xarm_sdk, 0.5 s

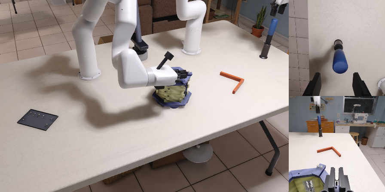R 499 -21 940, 2 99 -17, 100 -2 3, 6. L 305 697 1045, 0 0 -100, 10 -99 0, 56. Camera 1307 -566 1572, -72 33 -62, 42 91 0
right.set_servo_cartesian([499.4, -20.6, 939.8, 171.3, -80.2, 97.6])
right.set_gripper_position(58)
left.set_servo_cartesian([305.1, 697.5, 1044.6, -179.9, 0.0, 5.8])
left.set_gripper_position(532)

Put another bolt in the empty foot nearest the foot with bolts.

right.set_servo_cartesian([499.0, -21.4, 933.6, 169.8, -81.8, 99.9])
right.set_gripper_position(0)
left.set_servo_cartesian([305.1, 697.4, 1044.6, -179.9, 0.0, 5.8])
